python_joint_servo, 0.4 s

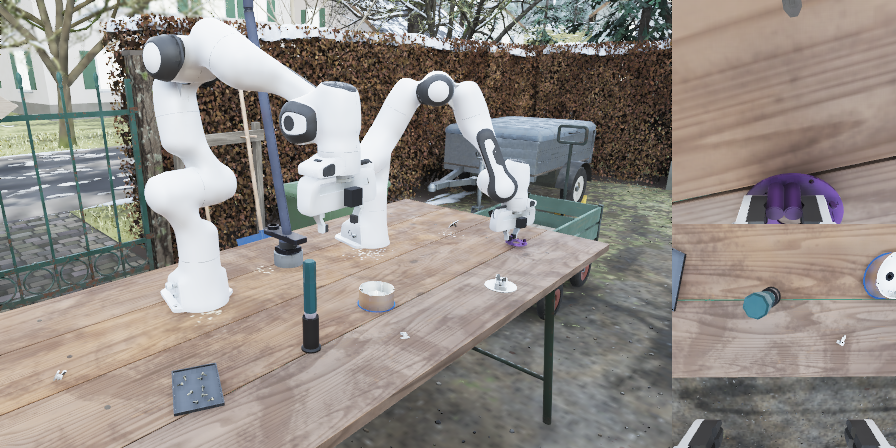R joints 5 -11 6 133 1 59 10, 529 -269 1084, 0 0 -100, 0 100 0, 80. L joints -29 27 -9 132 12 21 -64, 457 695 804, 1 0 -100, 25 97 0, 21. Camera 1232 -954 1387, -69 66 -30, 69 72 0
right.servo_j([0.088, -0.200, 0.098, 2.316, 0.023, 1.025, 0.172])
right.gripper.move(0.080)
left.servo_j([-0.509, 0.475, -0.164, 2.304, 0.216, 0.369, -1.110])
left.gripper.move(0.021)

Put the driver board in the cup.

left.servo_j([-0.446, 0.325, -0.112, 2.413, 0.085, 0.404, -1.276])
left.gripper.move(0.000)
